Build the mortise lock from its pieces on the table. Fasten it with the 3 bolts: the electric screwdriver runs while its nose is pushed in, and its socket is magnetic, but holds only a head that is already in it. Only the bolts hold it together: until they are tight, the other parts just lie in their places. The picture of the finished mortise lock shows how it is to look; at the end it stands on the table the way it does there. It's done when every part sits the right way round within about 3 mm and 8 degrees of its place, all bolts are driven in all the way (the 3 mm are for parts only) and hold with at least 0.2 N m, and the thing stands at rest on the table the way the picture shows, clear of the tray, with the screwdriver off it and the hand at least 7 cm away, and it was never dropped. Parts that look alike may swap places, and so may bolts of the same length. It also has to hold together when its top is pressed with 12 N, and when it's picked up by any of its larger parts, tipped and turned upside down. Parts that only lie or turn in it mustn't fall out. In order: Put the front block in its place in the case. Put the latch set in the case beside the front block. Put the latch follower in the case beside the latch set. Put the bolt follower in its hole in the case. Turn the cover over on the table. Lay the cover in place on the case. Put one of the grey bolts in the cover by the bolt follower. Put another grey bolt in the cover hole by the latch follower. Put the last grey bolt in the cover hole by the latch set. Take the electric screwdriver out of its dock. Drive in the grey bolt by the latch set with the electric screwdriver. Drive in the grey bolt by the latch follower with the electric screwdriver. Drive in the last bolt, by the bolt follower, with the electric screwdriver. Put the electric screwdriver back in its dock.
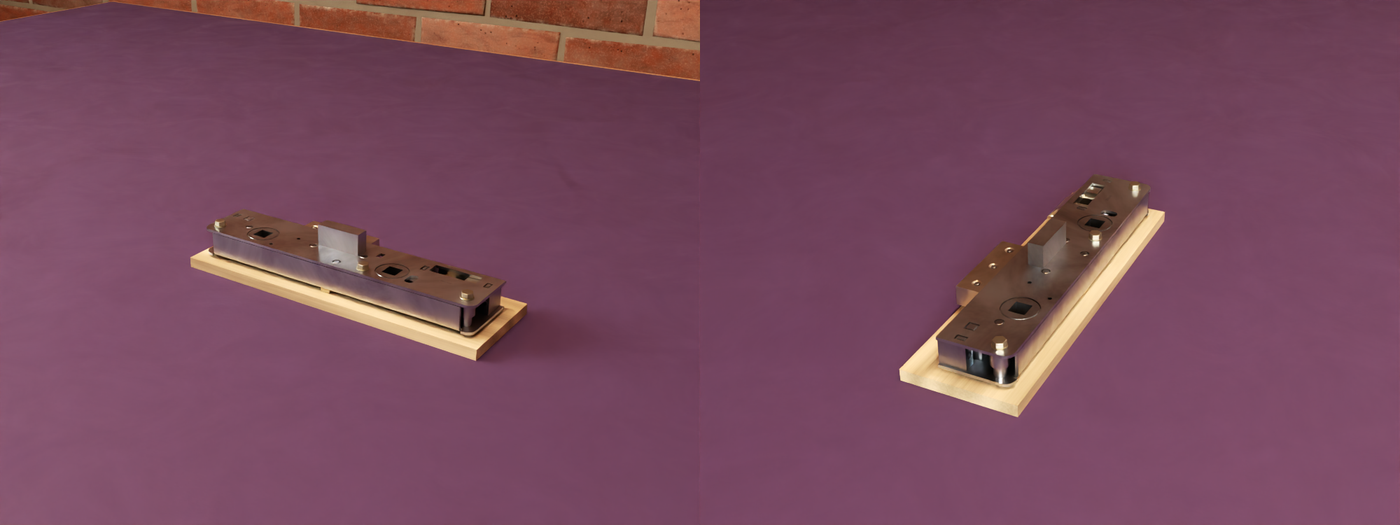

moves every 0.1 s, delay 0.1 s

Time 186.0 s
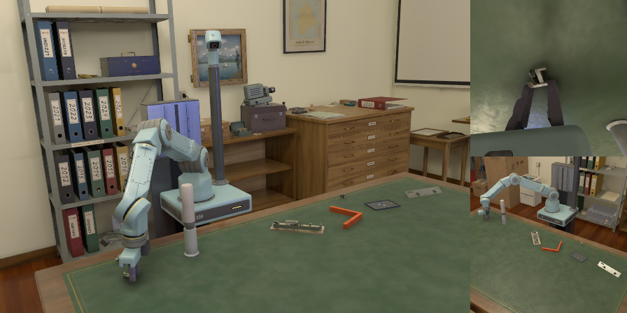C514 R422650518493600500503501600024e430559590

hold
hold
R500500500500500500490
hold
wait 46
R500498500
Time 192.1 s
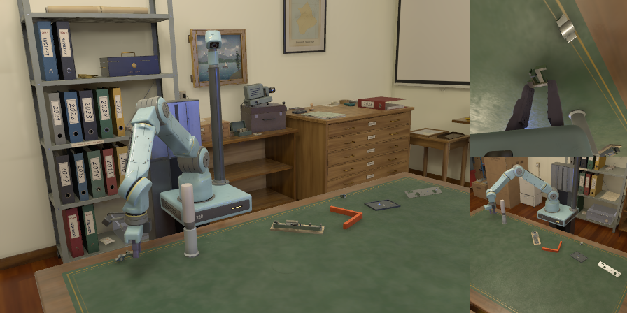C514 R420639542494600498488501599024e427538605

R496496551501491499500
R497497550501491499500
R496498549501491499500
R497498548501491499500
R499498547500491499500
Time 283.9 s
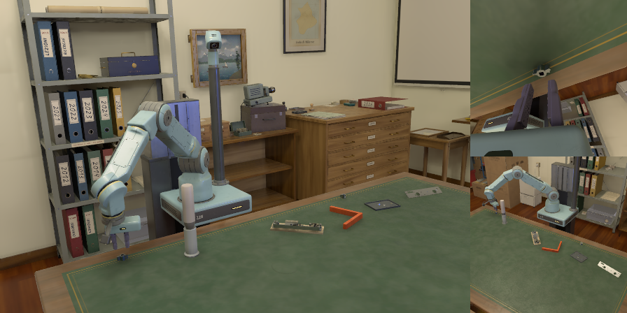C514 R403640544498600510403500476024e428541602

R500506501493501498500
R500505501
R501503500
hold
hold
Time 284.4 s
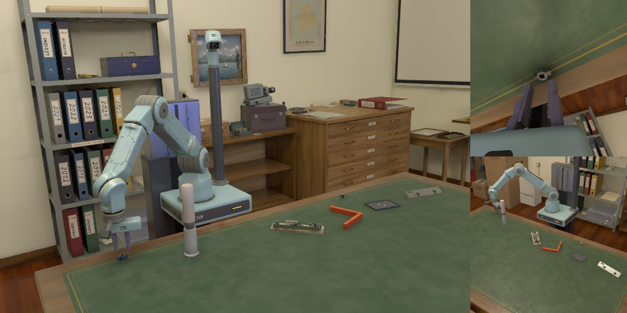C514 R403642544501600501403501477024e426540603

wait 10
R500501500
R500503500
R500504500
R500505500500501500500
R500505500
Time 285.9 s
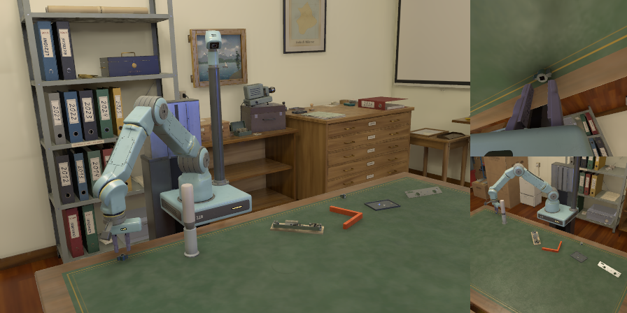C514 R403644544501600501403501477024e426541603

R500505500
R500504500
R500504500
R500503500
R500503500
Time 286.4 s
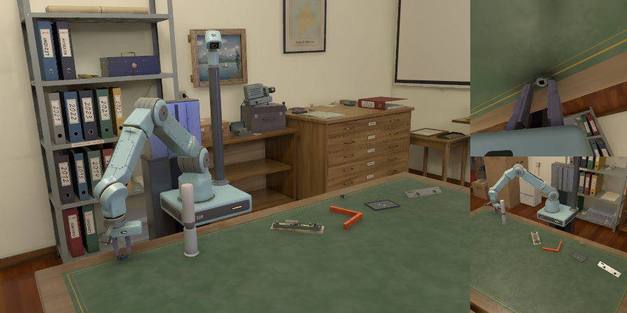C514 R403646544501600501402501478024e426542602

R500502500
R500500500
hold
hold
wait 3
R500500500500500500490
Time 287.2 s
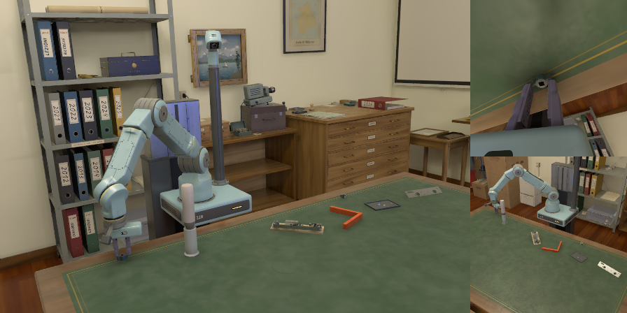C514 R403646544501600501402501478024e426543602

hold
hold
R499500500500500500496
hold
R500500500
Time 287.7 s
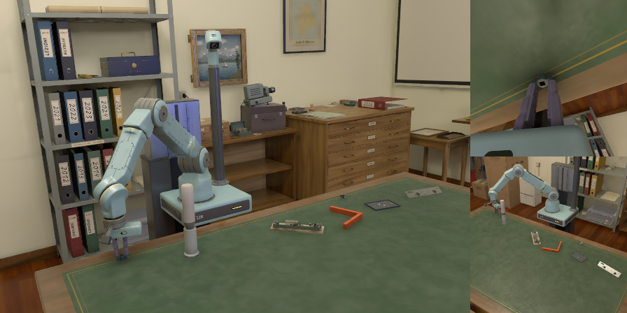C514 R403646544501600501402501478017e426543602

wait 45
R500499500
R500497500
R500491500
R500486501
R503484506500497500500
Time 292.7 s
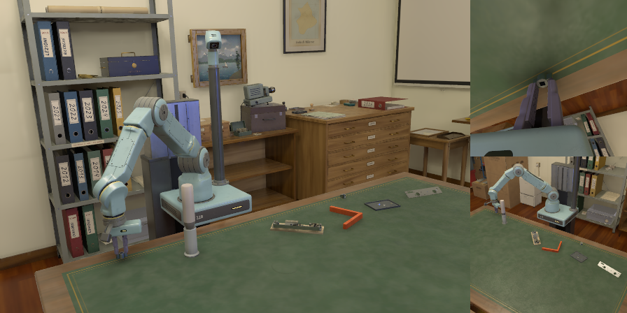C514 R403642545501600501403501477017e426541603

R507484514500494500500
R513486524500489500500
R518490534500485500500
R521494540500482500500
R522495544500481500500
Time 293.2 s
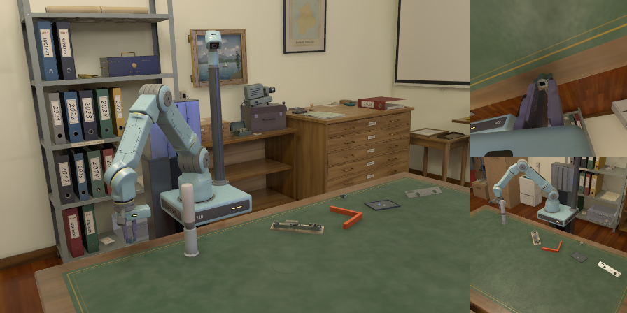C514 R411637559500600500410500456017e430528614

R523496545501480500500e503477528
R523497545501480500500
R523497542501480500500
R526497541501480500500
R532497536500480499500
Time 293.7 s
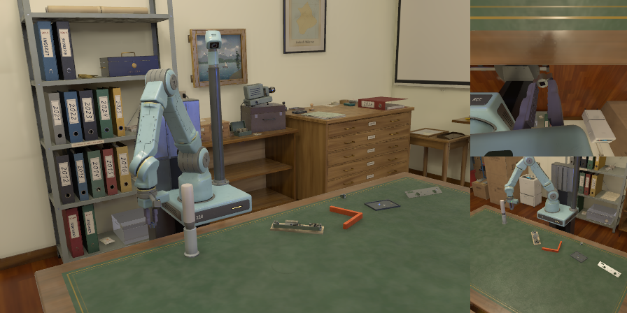C514 R424635583500600501434500425016e434517629

R538498529500479499500
R543499521501480500500
R546500516501480500500
R548500513500480500500e518496506
R549500512500480500500
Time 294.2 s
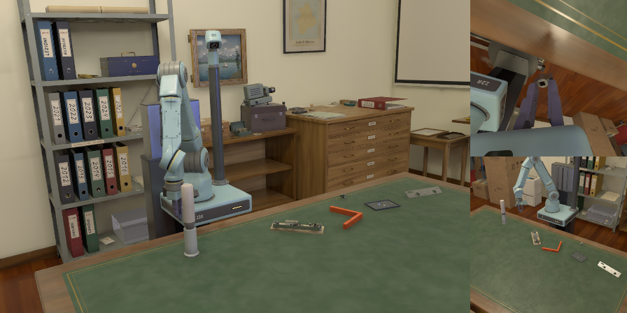C514 R451634595500600500471500404016e444513635

R550500511500480500500
R550499510500480500500
R549500507501479500500
R548501502501480499500
R549501496500480499500
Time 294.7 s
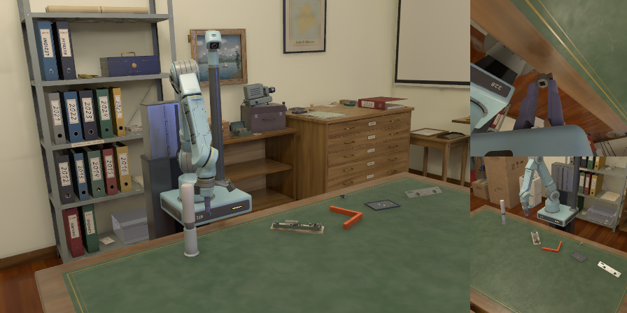C514 R475634599499600501506501400016e456513635

R549501493500480500500e517508486
R550501491500479500500
R551501490500480500500
R551501491500480500500
R550501490500480499500
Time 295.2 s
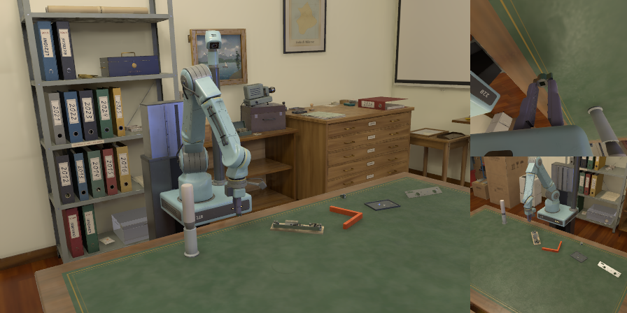C514 R505635594499600501547501412016e467519627

R550501490500479499500
R551502490500479500500
R551502490499480500500
R550501490499480500500e523520484
R549501491500480500500
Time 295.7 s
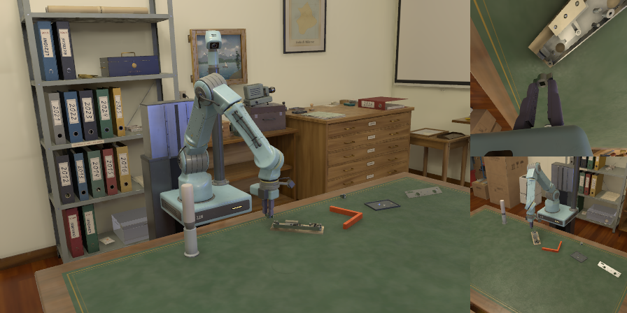C514 R531635589499600500575501434017e480528618

R549501490500480499500
R548502491500481499500
R544503492500482500500
R534506494500486500500
R524509495499490500500
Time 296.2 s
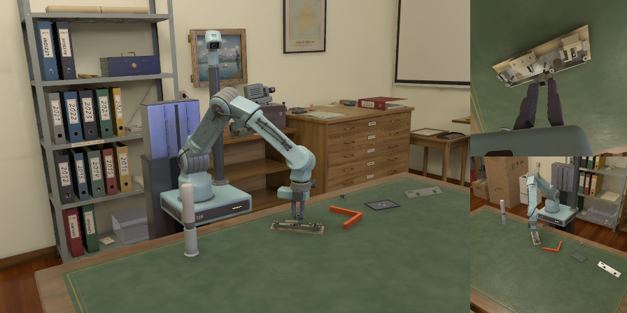C514 R555637584499600501593502462017e493541612

R513509497499495499500
R505507499500498499500
R501503500
hold
hold
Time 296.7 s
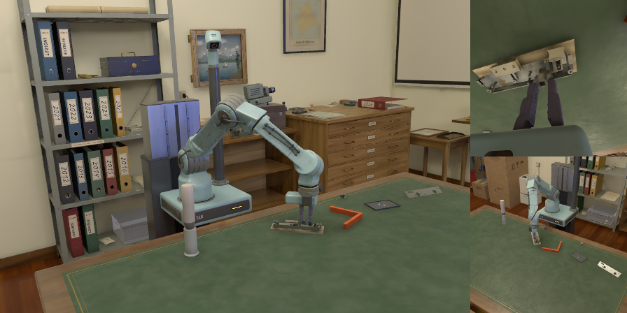C514 R558640583499600500594501467016e496544611

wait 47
R499501500500499500500
R499503501500498499500
R499504501500498499500
R499504501
R500503501
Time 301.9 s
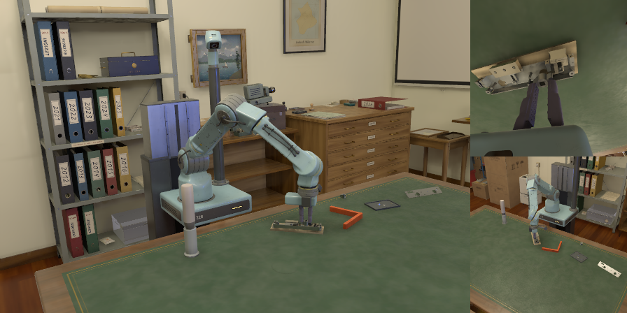C514 R558641584500600500595500469016e496545610

hold
R500500500
hold
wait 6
R500502500
R500504500e498505498
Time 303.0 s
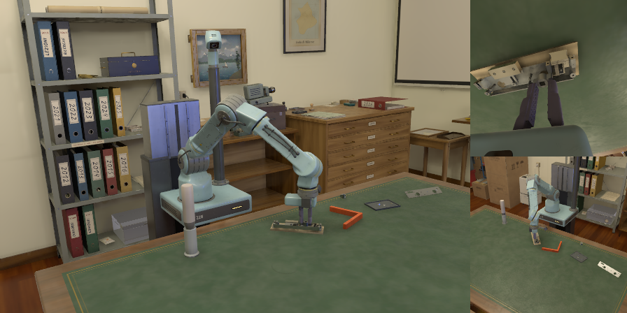C514 R558642584500600500595500469016e496545610

R500506500
hold
R500501500
hold
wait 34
R501500500499499500500
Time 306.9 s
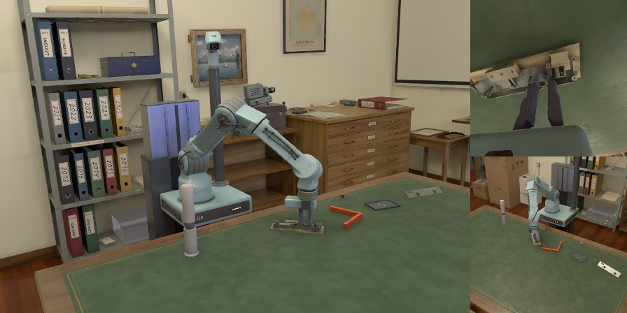C514 R558644584500600500595500470016e496546609

R501500499499497501500
R501500499500497501500
R501500499500499501500
R500500500
hold
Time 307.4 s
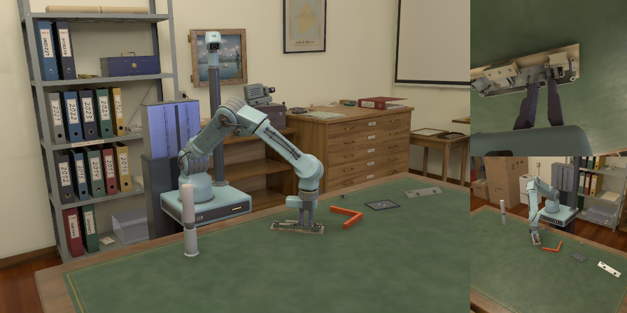C514 R558644584499600499596501472016e497547610

hold
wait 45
R500501500
R500502500e498505500
R500502500
R500501500
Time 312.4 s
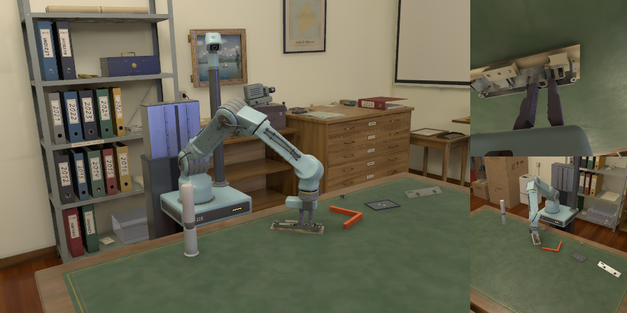C514 R558644583499600499596501472016e496548610

R500500500
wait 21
R500500500500500500514
R500500500500500500505
hold
hold
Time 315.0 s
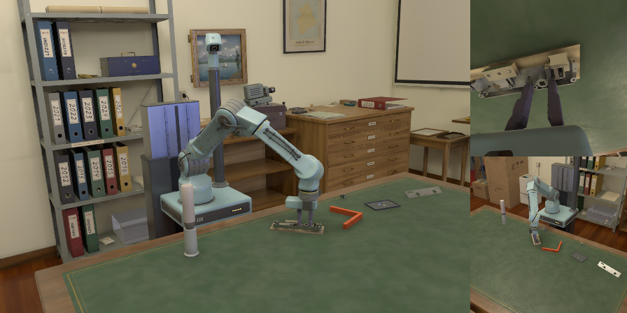C514 R558644583499600499596501472021e496548610

hold
R501500500
hold
hold
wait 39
R501498499
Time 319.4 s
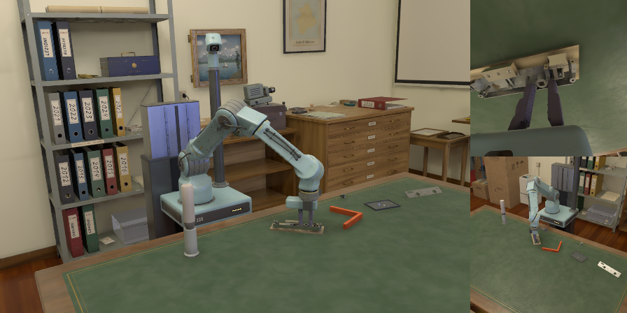C514 R558644583499600499596501472022e496548610

R501495500
R501491501
R503489505500501500500
R507489512500503500500
R514490521500505500500
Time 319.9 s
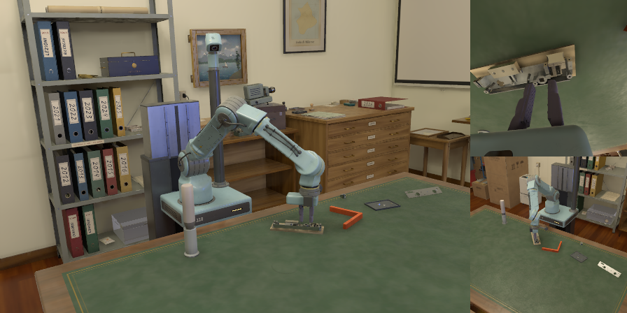C514 R560640586499600499596501470022e496546612

R520493530500506500500
R524496537500508500500
R526496540500509500500
R527495542500509500500e519498519
R526495542500508500500
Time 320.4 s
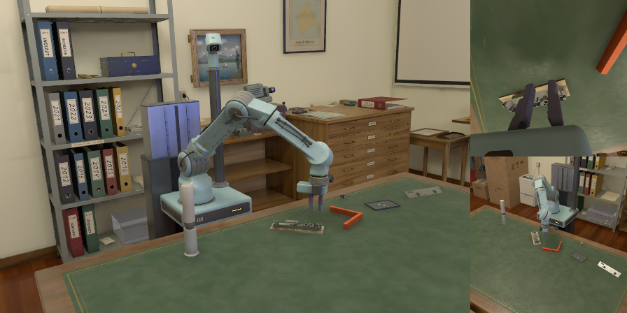C514 R575636608499600499589501455022e506543622

R526496541501508500500
R527497542501509500500
R527499542500509499500
R527501542500509499500
R527502542500509500500
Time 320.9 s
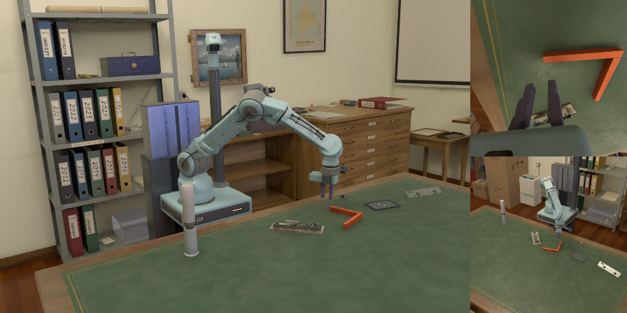C514 R588636629499600500581501442022e518544635

R527503542500509500500e522510521
R526504542500509500500
R526504541500509500500
R526505541500508499500
R524505537500507499500
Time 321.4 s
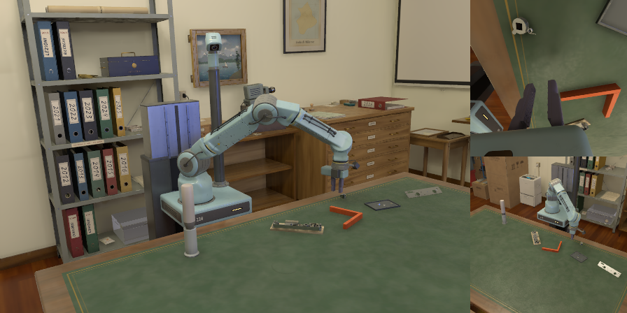C514 R604638654499600500569501428022e530551649

R520507531501507500500
R515509523501505500500
R509510514500503500500
R504508506
R501505501
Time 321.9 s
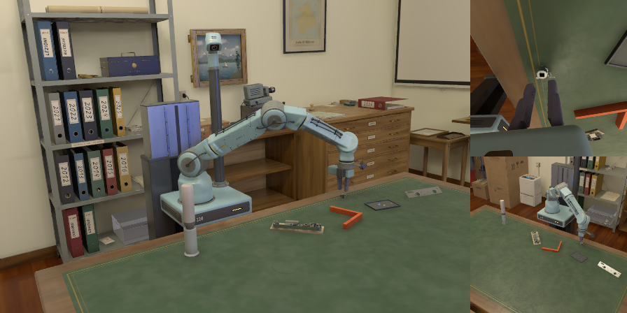C514 R610642663499600500564501423022e536557656

hold
hold
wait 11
R500501500
R500503500500500499500
R500505501
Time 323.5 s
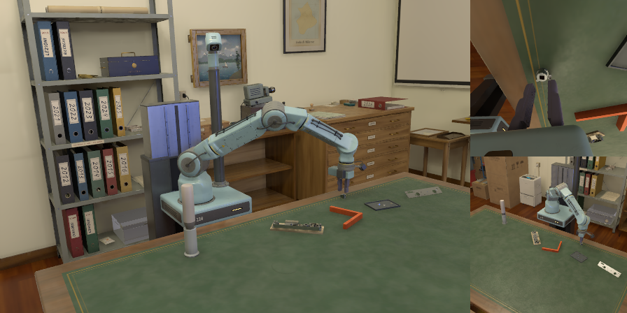C514 R610643663500600501564501423022e536558656

R501505501
R501505500
R500505500
R499504500
R500504500
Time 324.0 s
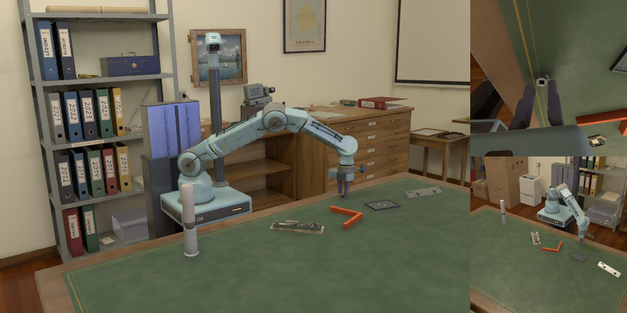C514 R610646663500600501564501423022e537559656

R500503500
R500502500
R500502500500499500497
R500502500500499500490
R500500500500501500492
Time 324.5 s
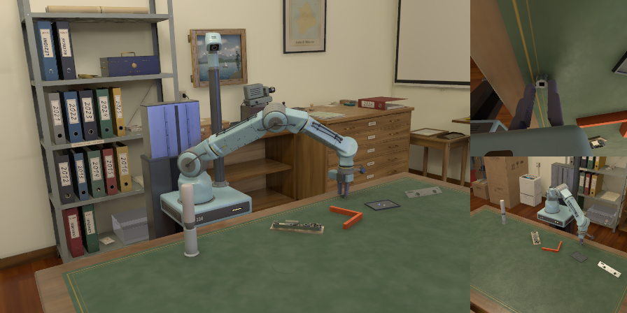C514 R610646663500600501565501424017e537559656

hold
hold
hold
R501500500500500500507
hold
R500500500500499500504
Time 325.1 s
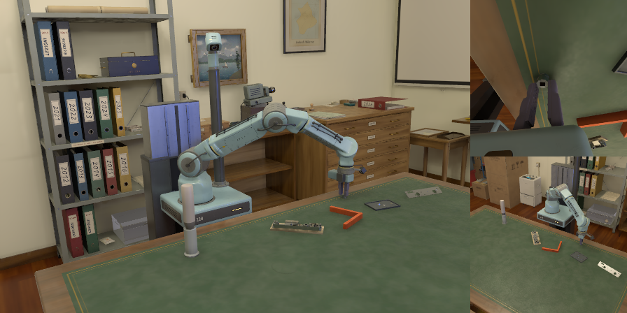C514 R610646663499600501564501423017e537559656

hold
hold
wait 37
R500499500
R500497500
R500492500
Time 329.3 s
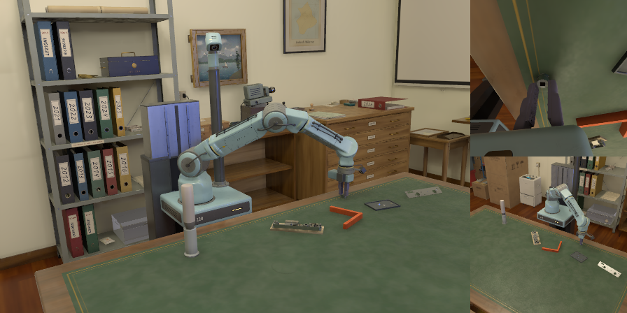C514 R610646663500600501565501424016e537559656

R500488500
R500485500
R500484500
R500487500
R500491500
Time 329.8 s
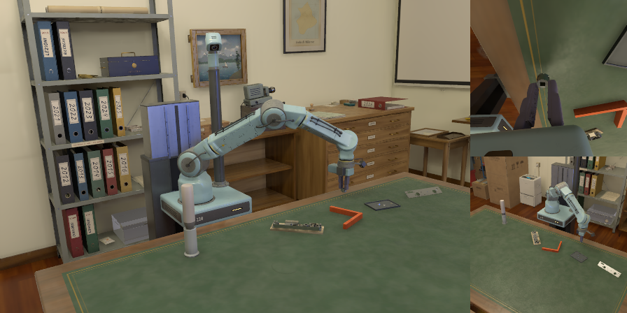C514 R610638663500600501565501424016e535555657

hold
hold
hold
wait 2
B500503500
B500511500
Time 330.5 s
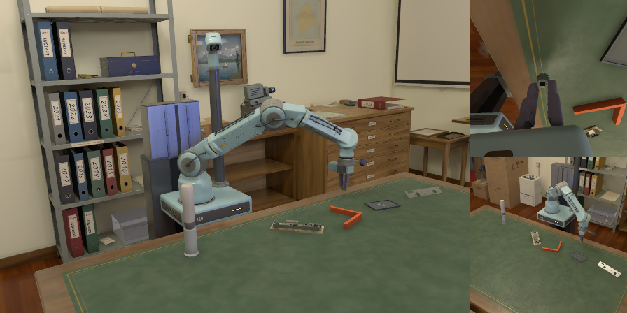C514 R610637663500600501565501424016e535555657

B500522500
B500532500
B500541500
B500549500
B500555500
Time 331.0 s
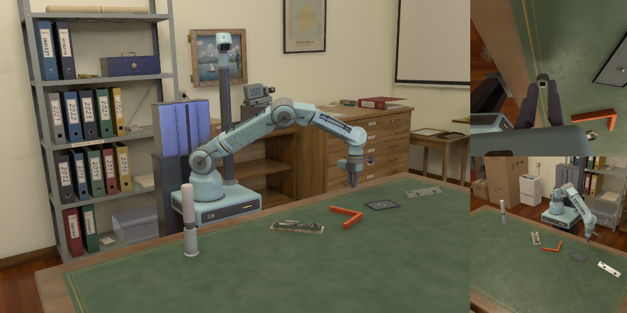C514 R626637673500600501565501424016e551555667

B500560500
B500563499
B500564499
B500564500
B500561500
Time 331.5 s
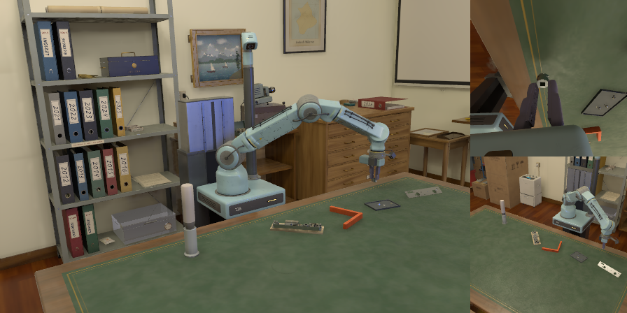C514 R655637691499600501565501424016e581555685

B500558500
B499553500
B499548500
B501539500
B501529500
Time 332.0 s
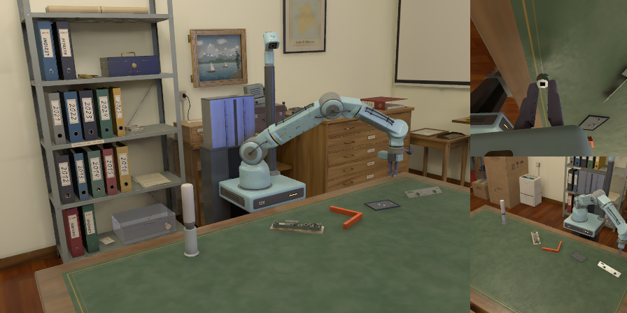C514 R681638706499600501564501424016e605555699

B499520500
B499510500
hold
hold
hold
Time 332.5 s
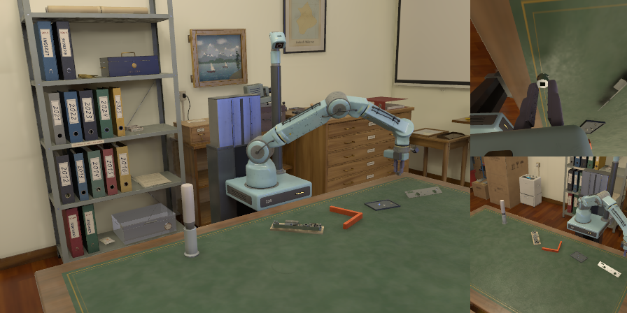C514 R684637708500600501565501424016e609555702

hold
hold
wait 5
R499500499500499500500
R495500496500496500500
R488499492500491500500
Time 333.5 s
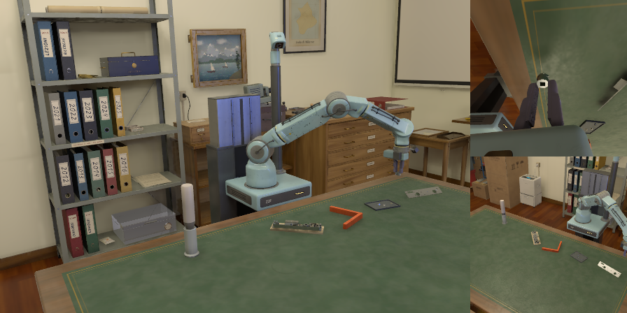C514 R683638708499600501567501425016e609554701

R480498485500485500500
R472498478500479500500
R466497474500474500500
R461497471500470501500
R460498471500469501500e471482471
